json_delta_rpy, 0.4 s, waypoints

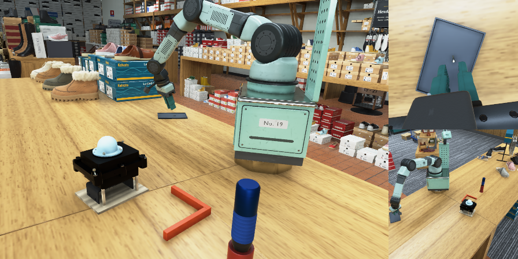R 436 -414 58, -25 -28 -93, -74 67 0, 18. Camera 81 870 389, 17 -93 -32, -98 -19 4

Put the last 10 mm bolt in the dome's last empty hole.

{"arm": {"position": {"x": 0.0, "y": 0.1, "z": 0.1}, "rotation": {"roll": 0.0, "pitch": 0.0, "yaw": 0.1}, "grip": 0.22}}
